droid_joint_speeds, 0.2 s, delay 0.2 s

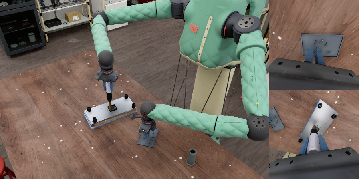R joints 78 43 -87 109 -100 88 -149, 731 -145 224, 0 0 -100, 58 -82 0, 29. L joints 60 43 -85 108 -116 82 0, 675 149 37, 0 0 -100, -91 -42 0, 10. Torso joints 756. Base. Camera 1261 790 1061, -48 -62 -62, -79 61 0

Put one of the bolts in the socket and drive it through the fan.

[-0.18, -0.01, 0.24, 0.00, -0.09, 0.15, -0.03, 0.83, 0.01, 0.00, 0.00, 0.01, 0.01, 0.01, 0.00, 0.91, -0.007, 0.000, 0.000, 0.00]
